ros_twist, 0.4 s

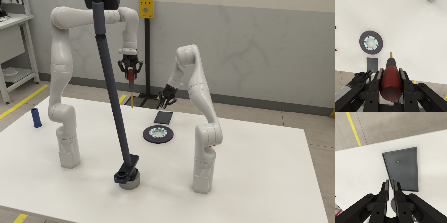R 624 -3 87, -12 34 -93, -17 -93 -32, 9. L 421 129 354, 1 1 -100, -16 99 0, 34. Camera -1001 -411 991, 85 20 -49, 24 -97 2

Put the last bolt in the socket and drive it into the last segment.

right_twist: {linear: {x: 0.029, y: 0.020, z: -0.020}, angular: {x: -0.31, y: 0.12, z: -0.68}}
right_gripper: {position: 0.010}
left_twist: {linear: {x: 0.000, y: 0.000, z: 0.000}, angular: {x: 0.00, y: 0.00, z: 0.00}}
left_gripper: {position: 0.024}
